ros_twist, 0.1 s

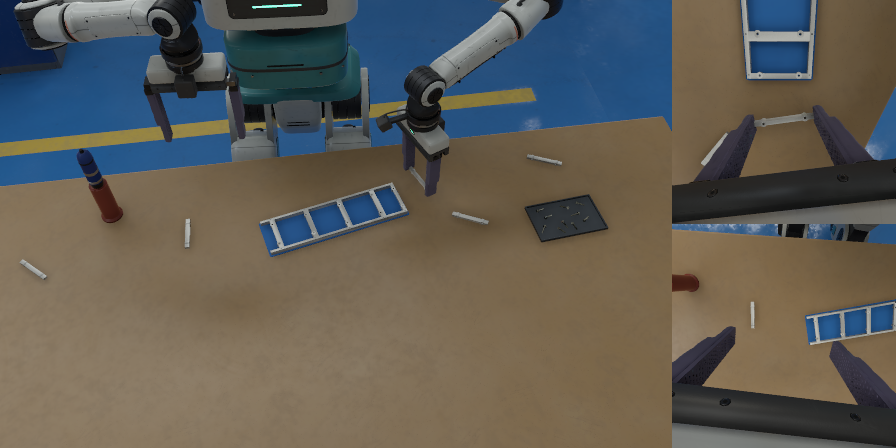R 420 -134 1036, -1 0 -100, 0 100 0, 128. L 350 287 809, -1 1 -100, -89 -46 1, 77. Base. Camera 1350 150 1920, -62 -3 -78, 1 100 -5

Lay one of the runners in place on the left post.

right_twist: {linear: {x: 0.000, y: 0.000, z: 0.000}, angular: {x: 0.00, y: 0.00, z: 0.00}}
right_gripper: {position: 0.128}
left_twist: {linear: {x: 0.056, y: -0.121, z: -0.017}, angular: {x: -0.03, y: -0.01, z: -0.31}}
left_gripper: {position: 0.074}
cmd_vel: {linear: {x: 0.000, y: 0.000}, angular: {z: 0.00}}
